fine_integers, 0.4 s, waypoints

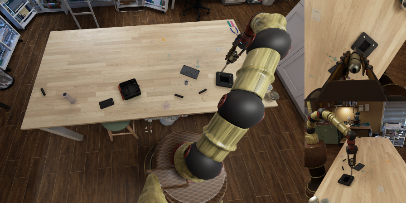R 663 -435 203, 0 1 -100, -91 -41 0, 32. Base. Camera 41 178 956, 41 -3 -91, -9 -100 0
66304,-43513,20332,-26334,17078,80,3180,0,0,0

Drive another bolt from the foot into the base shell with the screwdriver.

66207,-43943,19427,-26396,17130,-52,0,-1,-10,-1
